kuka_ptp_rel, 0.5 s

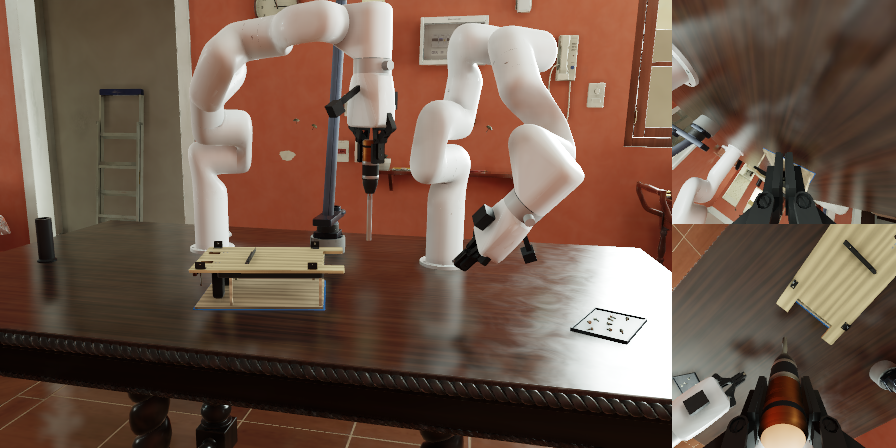R joints 26 40 57 61 -33 94 113, 389 185 316, 0 0 -100, -64 -77 0, 34. L joints -59 11 32 133 21 73 69, 370 385 97, -28 -61 -74, 88 14 -45, 2. Camera 1505 368 386, -96 -22 -19, -22 97 1

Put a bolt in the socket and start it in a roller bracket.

R: PTP_REL {A1 0.44, A2 0.10, A3 -0.25, A4 -0.33, A5 -0.27, A6 0.04, A7 0.05}
R: GRIP(23.8)
L: PTP_REL {A1 -2.49, A2 1.09, A3 10.27, A4 7.24, A5 14.01, A6 2.16, A7 -27.08}
L: GRIP(0.0)
